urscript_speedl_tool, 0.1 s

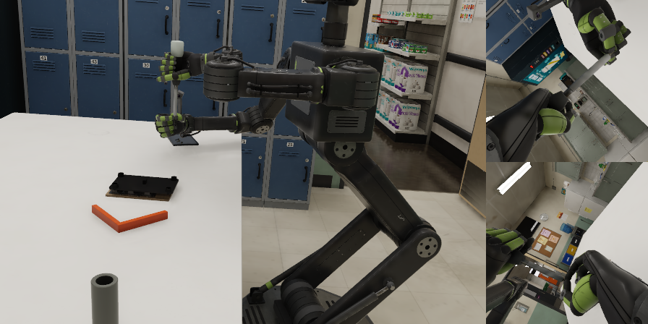R -181 344 1415, 46 -28 -84, -88 0 -48, 0, tips 18 40 106, 19 53 107, 6 44 64, -10 42 58, -22 41 52. L -237 204 1384, -82 5 -57, 55 -17 -82, 0, tips 35 -65 102, 20 -37 69, 5 -36 69, -9 -31 66, -21 -29 65. Base. Camera 507, 2 31 95, 100 -7 0

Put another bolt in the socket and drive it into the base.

speedl(in_tool([0.000, 0.000, 0.000, 0.00, 0.00, 0.00]), a=5) # right
rq_move(255) # right
set_thumb([0.000, 0.000, 0.000]) # right
set_index([0.000, 0.000, 0.000]) # right
set_middle([0.000, 0.000, 0.000]) # right
set_ring([0.000, 0.000, 0.000]) # right
set_little([0.000, 0.000, 0.000]) # right
speedl(in_tool([0.003, -0.003, -0.005, 0.00, 0.00, 0.00]), a=5) # left
rq_move(255) # left
set_thumb([0.000, 0.000, 0.000]) # left
set_index([0.000, 0.000, 0.000]) # left
set_middle([0.000, 0.000, 0.000]) # left
set_ring([0.000, 0.000, 0.000]) # left
set_little([0.000, 0.000, 0.000]) # left
set_base([0.000, 0.000, 0.00])
